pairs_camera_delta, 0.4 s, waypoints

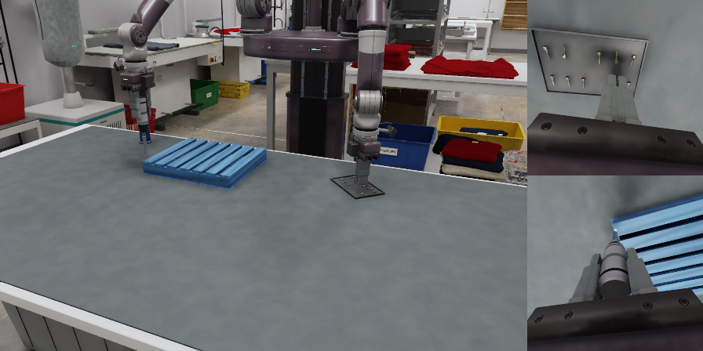R -368 -190 1339, 0 92 38, 47 -34 81, 33. L 278 12 1263, 1 92 38, 26 37 -89, 2. Base. Camera 532, 0 -92 -38

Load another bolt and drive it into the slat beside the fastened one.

R: position x=+11 y=-18 z=-8 rotation rx=-0.1 ry=-0.2 rz=-0.1 grip=-33 | L: position x=-54 y=-22 z=+12 rotation rx=-21.0 ry=+0.1 rz=+6.2 grip=-2
